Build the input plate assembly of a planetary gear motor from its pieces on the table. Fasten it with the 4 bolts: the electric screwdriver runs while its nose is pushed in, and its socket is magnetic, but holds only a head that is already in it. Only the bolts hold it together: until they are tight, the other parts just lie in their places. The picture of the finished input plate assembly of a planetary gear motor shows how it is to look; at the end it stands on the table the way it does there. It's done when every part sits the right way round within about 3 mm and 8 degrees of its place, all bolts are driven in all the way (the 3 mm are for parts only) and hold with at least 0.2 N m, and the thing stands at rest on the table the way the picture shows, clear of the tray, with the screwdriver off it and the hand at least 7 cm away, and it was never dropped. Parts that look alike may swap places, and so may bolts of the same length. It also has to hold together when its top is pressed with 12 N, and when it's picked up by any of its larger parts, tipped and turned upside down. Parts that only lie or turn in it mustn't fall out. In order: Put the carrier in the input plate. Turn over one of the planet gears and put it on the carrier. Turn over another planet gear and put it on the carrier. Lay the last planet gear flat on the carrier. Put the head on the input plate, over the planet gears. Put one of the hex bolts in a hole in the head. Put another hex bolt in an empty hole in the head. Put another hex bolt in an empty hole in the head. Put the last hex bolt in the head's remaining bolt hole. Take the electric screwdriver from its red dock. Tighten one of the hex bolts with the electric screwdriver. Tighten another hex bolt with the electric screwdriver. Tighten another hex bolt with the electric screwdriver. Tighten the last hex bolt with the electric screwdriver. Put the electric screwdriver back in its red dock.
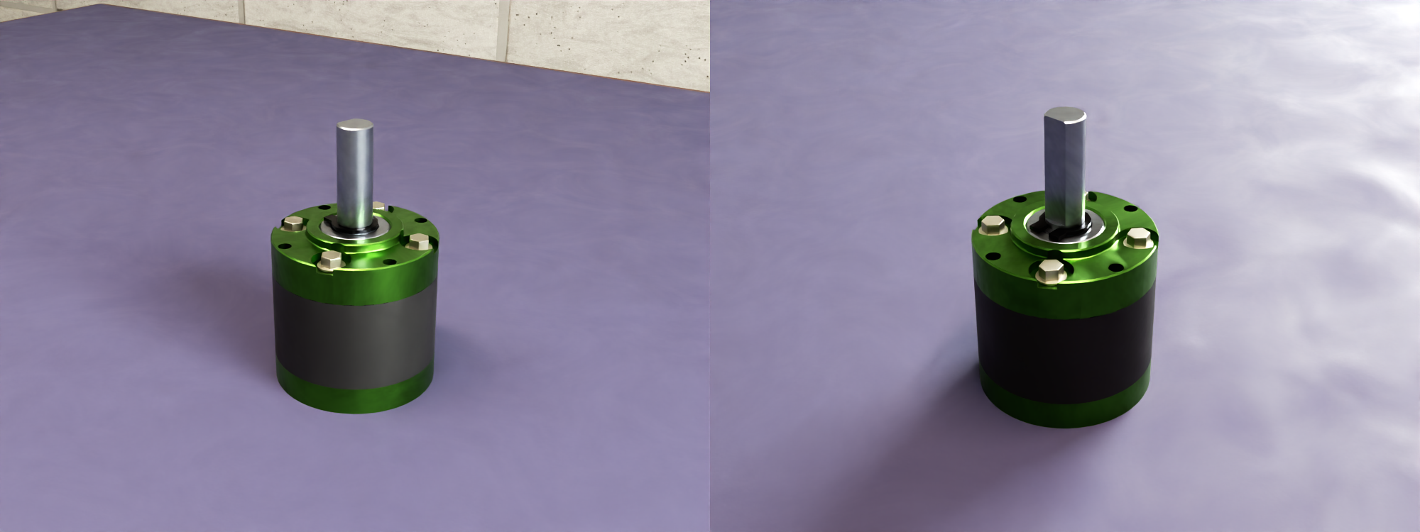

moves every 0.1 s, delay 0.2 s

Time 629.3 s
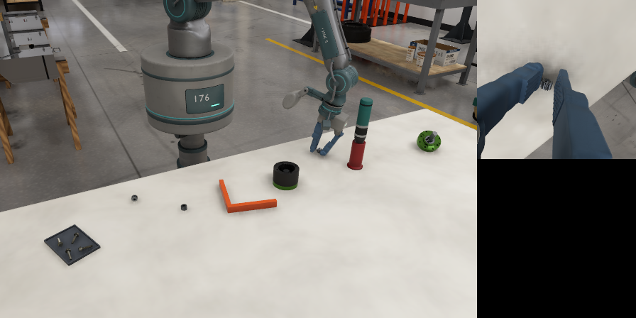C530 R566656532482597513419478555020e537511552

hold
hold
R499499500500500500490
hold
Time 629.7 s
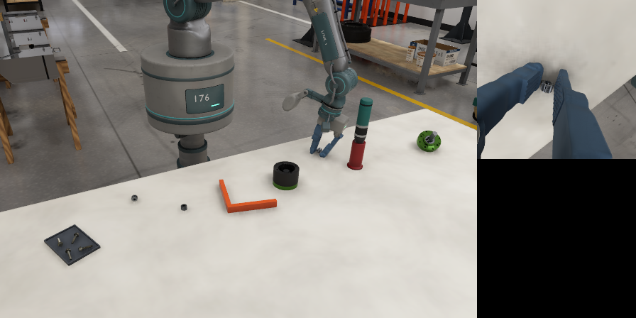C530 R566657532482598513419478555020e538513552

hold
hold
hold
R499499500500500500495
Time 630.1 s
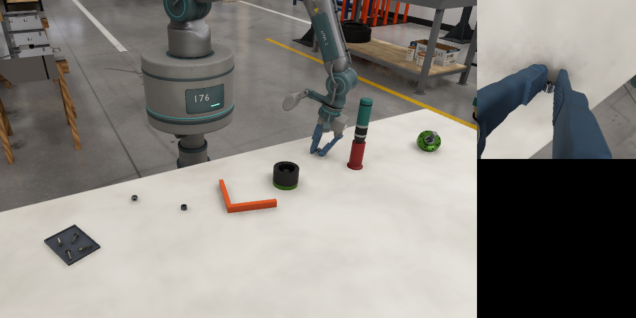C530 R566657532482597513419478555014e538513552

hold
R499498500
R499496500
R499494500
R499493500
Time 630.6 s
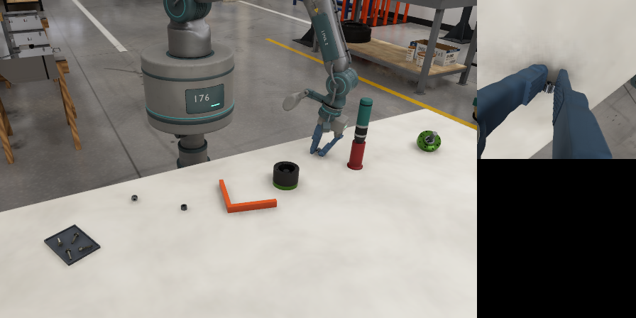C530 R566657532481597513419477555014e538513552

R500491500
R500490501
R499492501
hold
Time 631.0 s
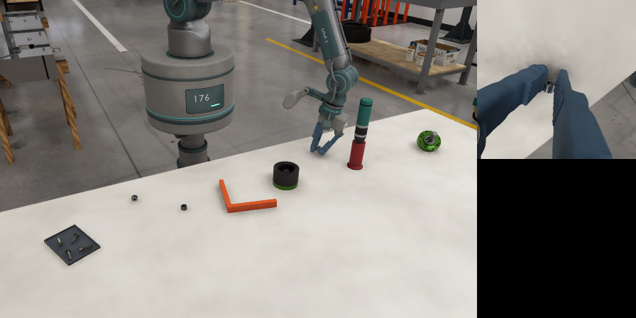C530 R567655532482597513419478555014e537511552

hold
hold
hold
hold
hold
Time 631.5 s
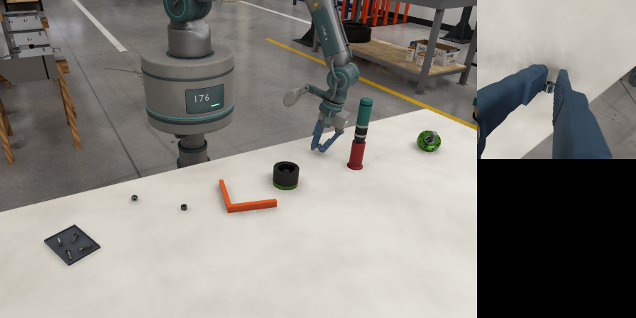C530 R567654532481597513419477555014e537510552

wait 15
R499495500498499500500
R499489499495498501500
R498485499490496503500
R498486498486495505500
R498488498483494505500
R499488498482494505500
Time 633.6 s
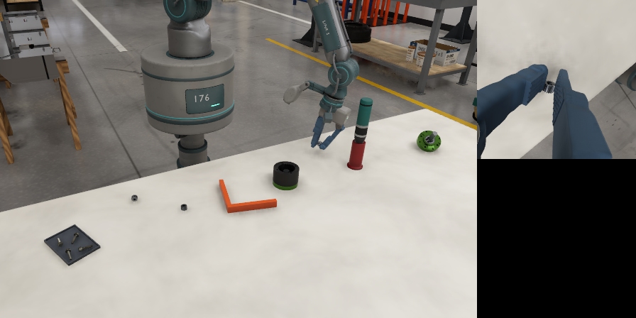C530 R566650531480598506418480554014e537507556

R499489499482494506500
R499490499482494506500
R499492500482494506500
R500494501482494505500
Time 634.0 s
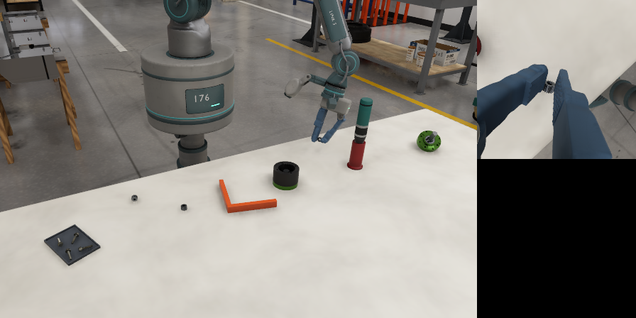C530 R566646531472594481415485551014e540503565

R501497502482494505500
R500501501482494505500
R499503500482494506500
R499504500482494506500
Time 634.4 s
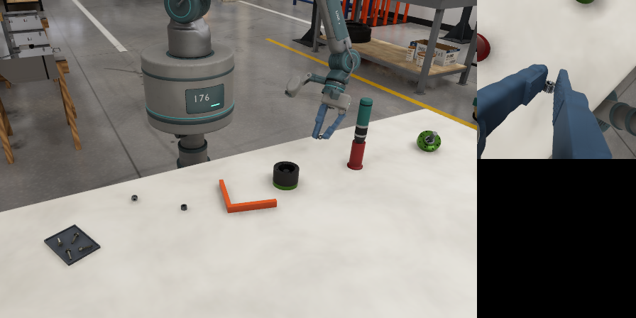C530 R567644531468584457412491547014e546506574

R500504500482494505500
R500504499482494505500
R499504499483494505500
R499505499483494505500
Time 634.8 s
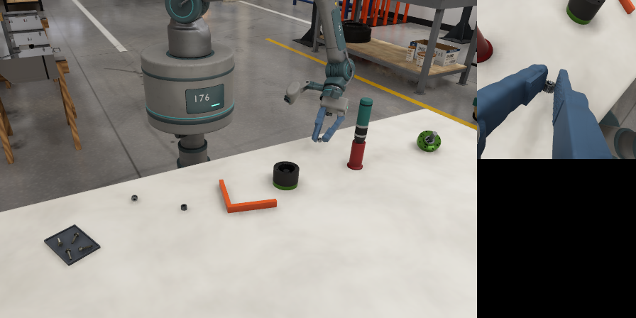C530 R567646531466568435409494542014e552515582

R499506499482494505500
R500507500481494505500
R500508500485495504500
R499510501
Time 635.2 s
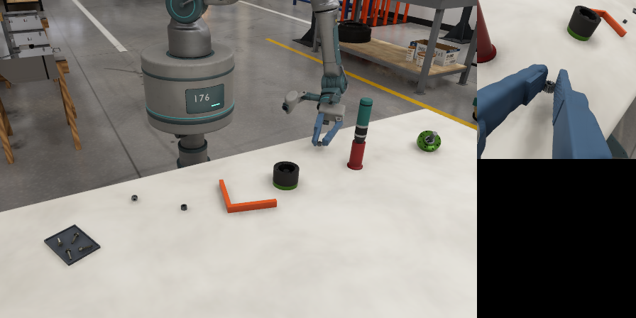C530 R567649530467547418407496535014e558528588

R498509500498499501500
R499505500
R499502500
R499501501
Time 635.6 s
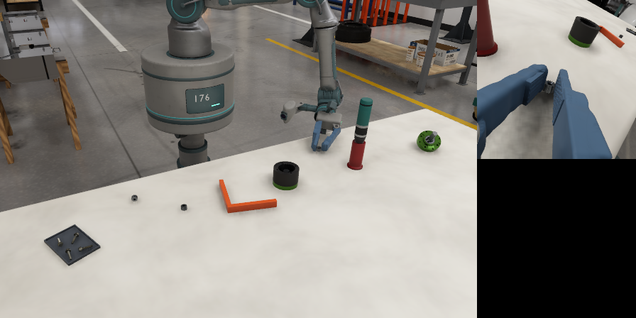C530 R567653530469534411405496532014e561540591

R498500501500500500514
R499500501501500500509
hold
hold
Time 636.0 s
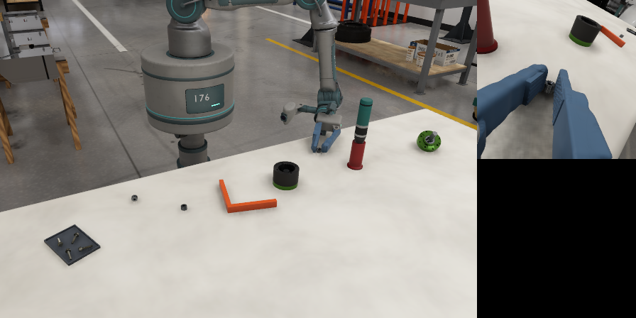C530 R567654530469534411405496532014e561541591

hold
R498499501
R497498501
R497496501
hold
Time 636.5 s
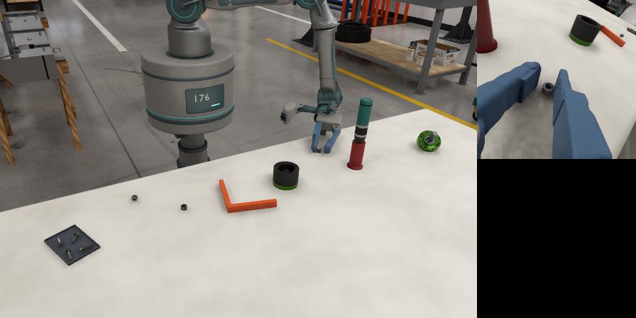C530 R567654530469535411405496532023e561540591

hold
R499498500
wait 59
R499495501500502498500
R498490501501505496500
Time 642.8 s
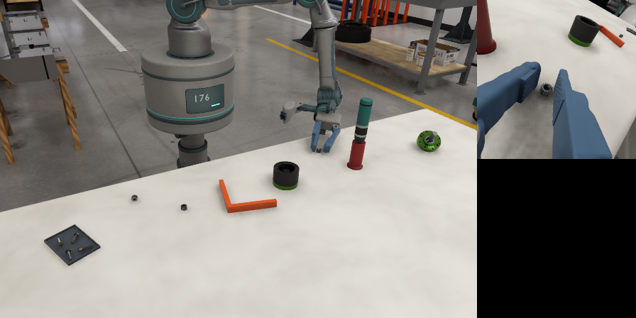C530 R567653530469535412405496532023e561539591

R498488501502509493500
R497490501504513491507
R498491501504515489500
R498492501504516488500
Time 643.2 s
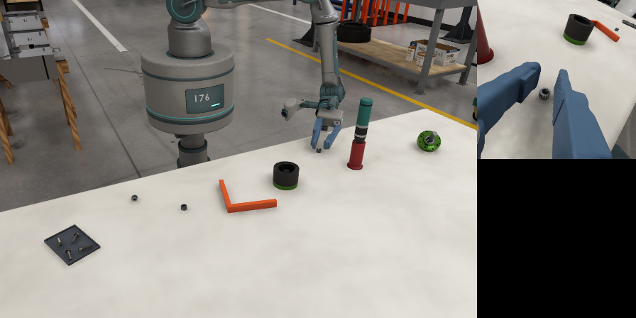C530 R566650531464539415408502540023e560536591

R498493501504515488500
R498494502505515488500
R499494502505516488500
R499495502505516489500
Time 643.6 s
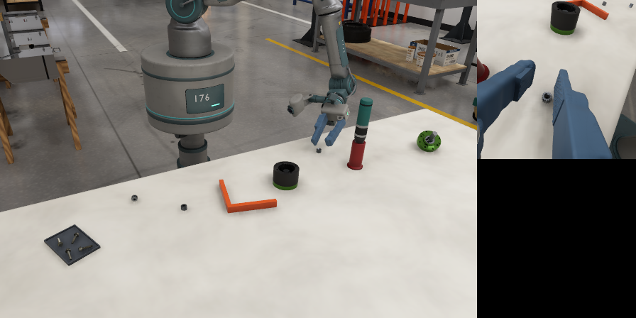C530 R566648531454550427420513559030e558529587

R499495501504515489500
R499495502504515489500
R500494502504515488500
R499495502505515488500
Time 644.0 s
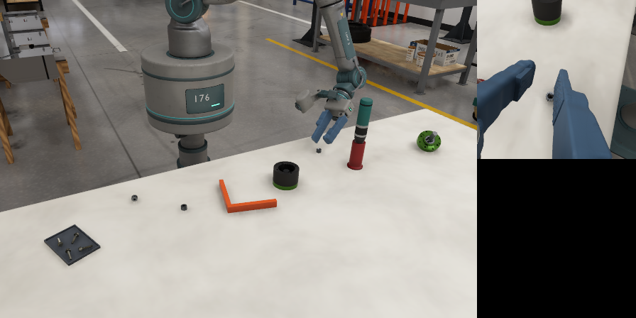C530 R566646532448562441438521576030e555523582

R499495502505515488500
R499495502505516488500
R501495502504516489500
R501495502504515489500
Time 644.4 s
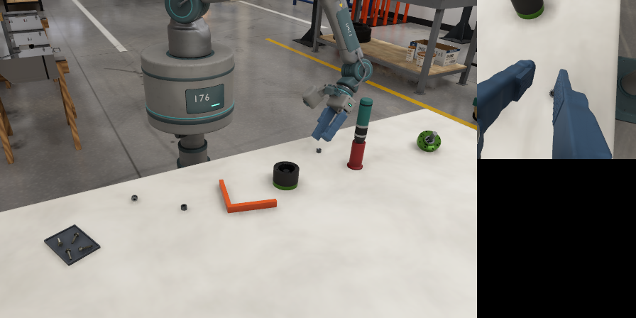C530 R566644532449574456460525588030e552517577

R502495502505515488500
R501495501505515488500
R502495501504515488500
R503496501504515489500
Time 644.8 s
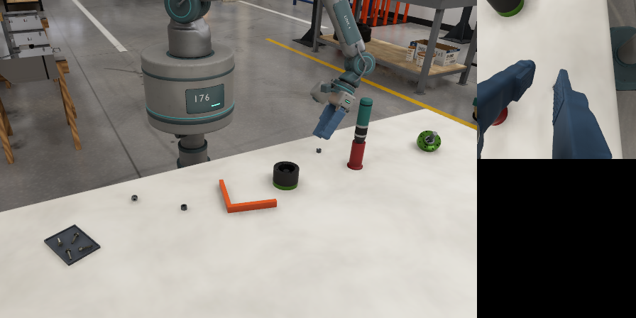C530 R568643533454584472485524596030e548511572

R504497501505515488500
R504499500505515488500
R504500499504515488500
R504502500504516488500
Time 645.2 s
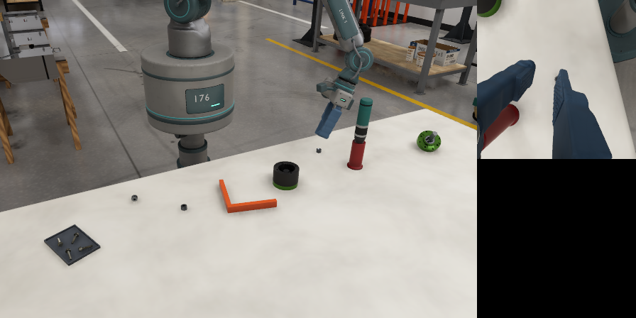C530 R569642533463592486509519598030e543506567

R503504501505515488500
R503504501505515488500
R504504500504515488500
R503505501504515488500
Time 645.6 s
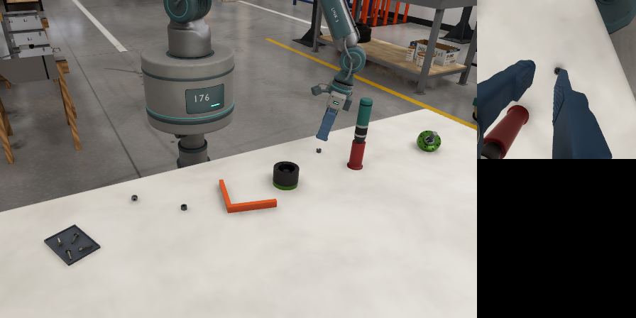C530 R571644533477597498533510594030e539503562

R502506501504515488500
R502505501505515488500
R503505500505515488500
R502506501505515488500
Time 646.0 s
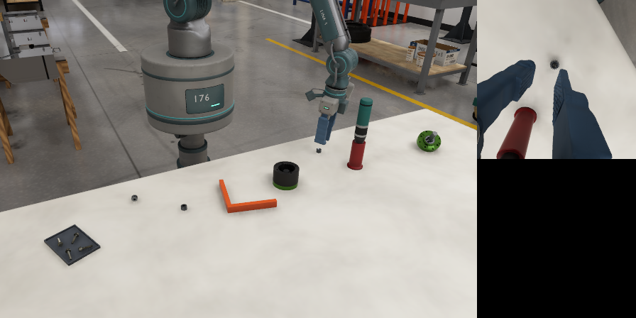C530 R573646533494600506553498585030e535501558

R502509500503512491500
R501511500501507495500
R500510501
hold
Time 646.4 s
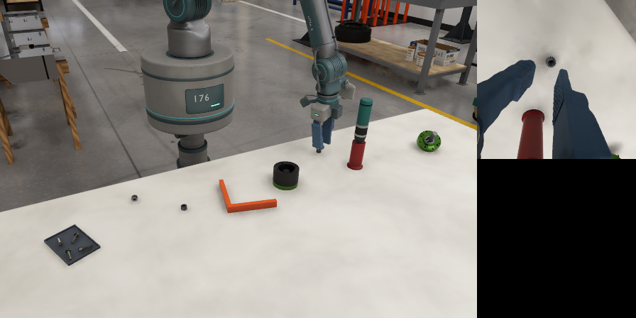C530 R574650533510599511567486573030e532501553

R499499500500500499500
R499498500
hold
hold
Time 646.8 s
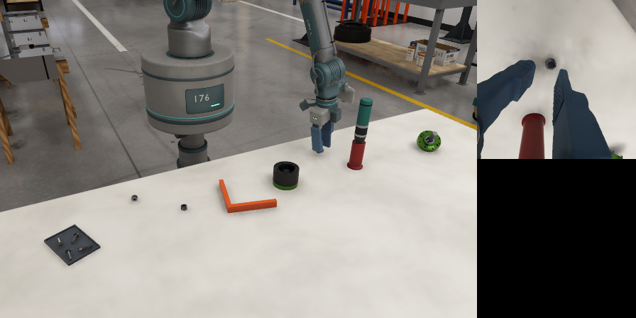C530 R574652533511599511568485572030e532503552

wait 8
R498499502500500500490
R494502505
R492504507
R492507507
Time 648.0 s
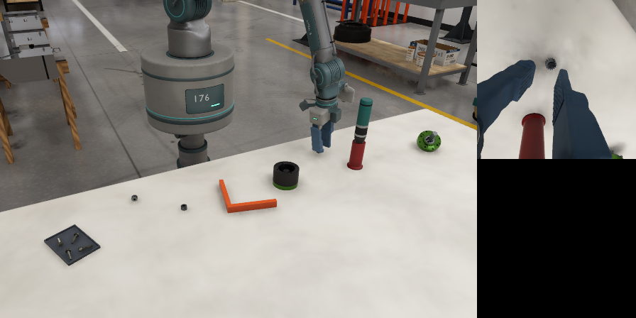C530 R574652533511599511567485572024e532503552

R495508504
R496508502
R498507501
R498505500
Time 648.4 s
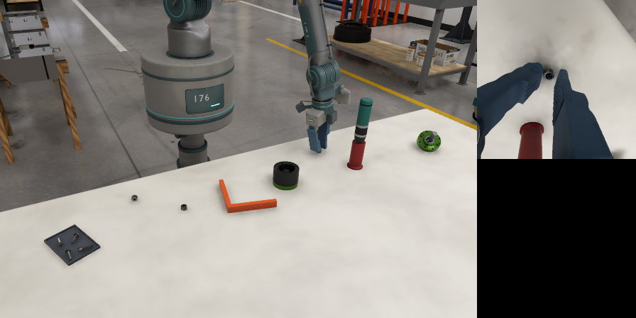C530 R572655535511599511567485572020e533505552

hold
R499500500
hold
R499500500500500500490
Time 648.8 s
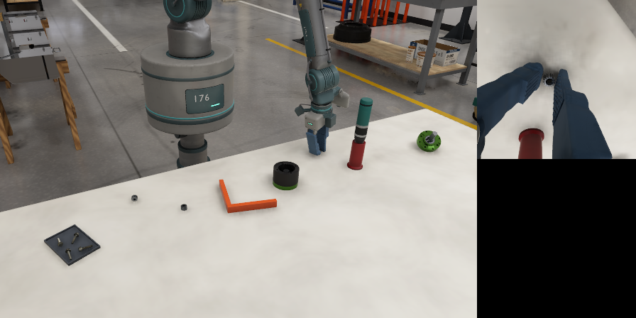C530 R572657535511599511567485572020e534506551

hold
hold
hold
hold
hold
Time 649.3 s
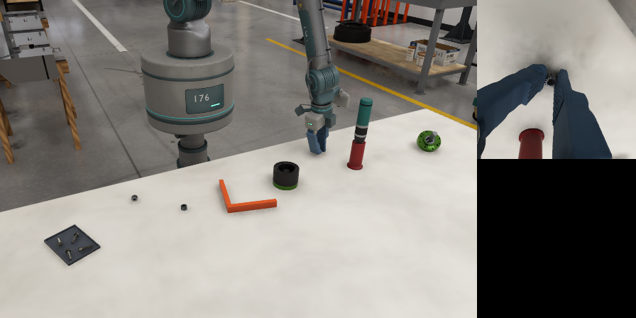C530 R572657535511599511567485572015e534507551

R499500500500500500495
R499500500500500500504
hold
R499498500
R499497500
R499495500
R498493501
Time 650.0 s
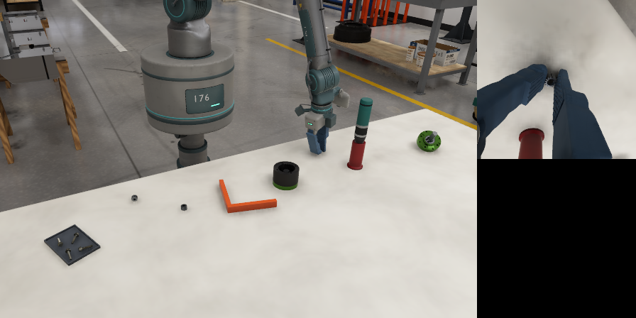C530 R572657535510599511567485572015e534507551

R499490501
R499490500
hold
hold
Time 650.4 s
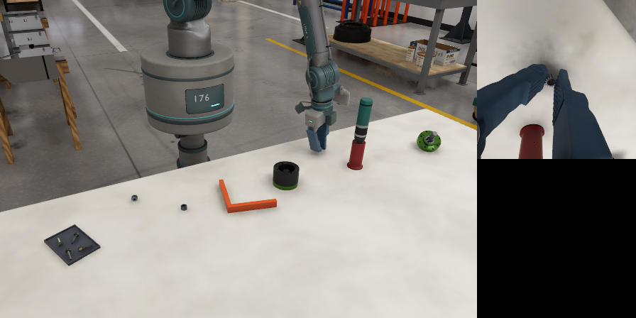C530 R572655535511599511567485572015e533505552

hold
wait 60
R497496501
R494490500500502500500
R488483499500504500500
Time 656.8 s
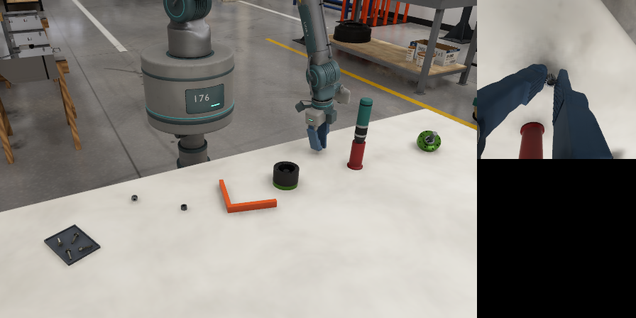C530 R572654535510599511567485572015e533504552

R478478498499508501500
R468475498499512503500
R461473495499516504500
R458474490499518505500
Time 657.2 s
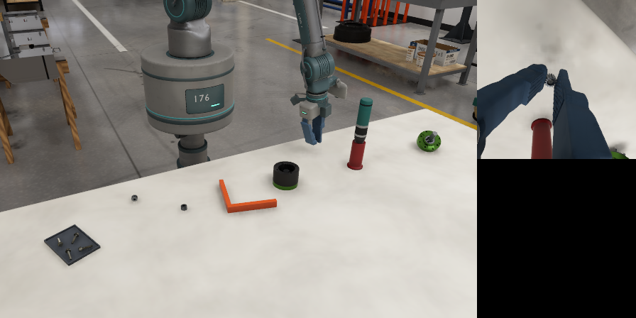C530 R565647535510599510573486567015e529498552

R458478483498519505500
R461484478498520505500
R466491473498520505500
R469496468498520505500
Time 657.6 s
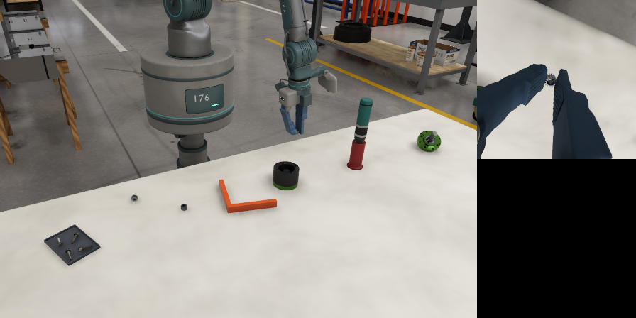C530 R549638530507600506588491546015e518487552

R473498465498520505500
R477499462498520505500
R482499458498520505500
R488499455498519505500
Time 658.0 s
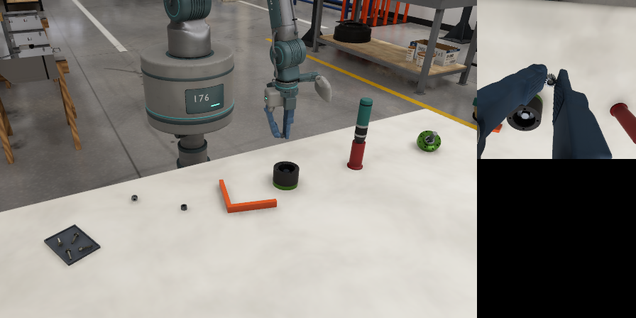C530 R537636517502600503598497519015e511485547

R497499454498518505500
R504500456498515504500
R507502462498512503500
R506504471498508502500
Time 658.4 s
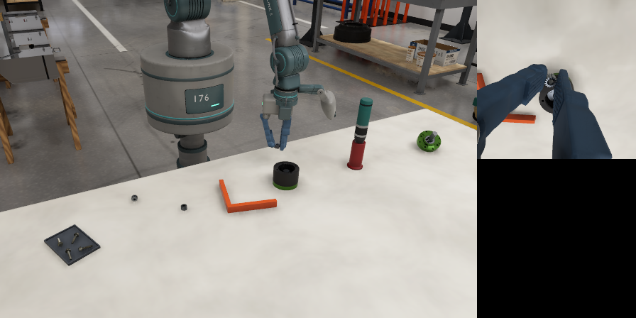C530 R534636499496600502600504492015e507490540

R504508482498505501500
R502509490
R500506497
hold
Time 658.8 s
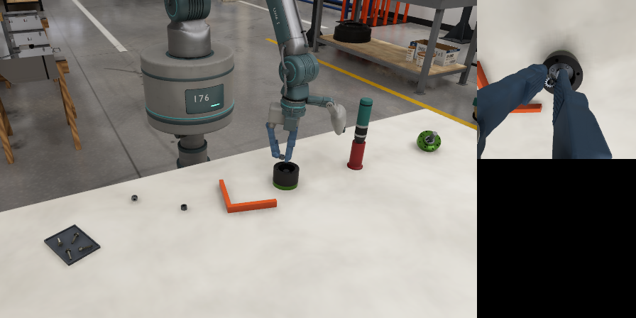C530 R536639488493600501598507481015e509497534

hold
hold
hold
hold
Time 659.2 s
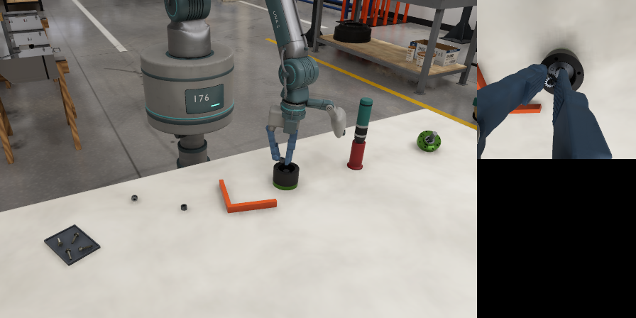C530 R536640488493600501598507482015e509498534

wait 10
R499499500
R499503500
R499508500
R500511500
R501510500
R501507500
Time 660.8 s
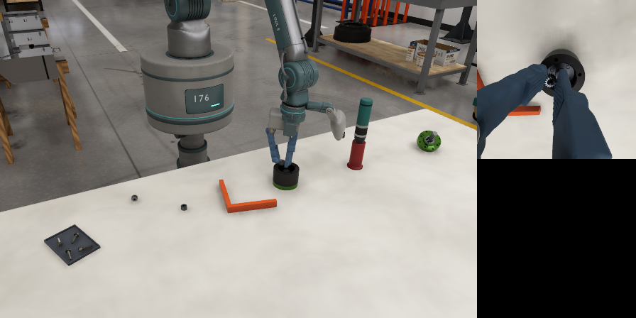C530 R536643487493600501598507482015e509500533

R500505500
R498502500
R497500501
hold
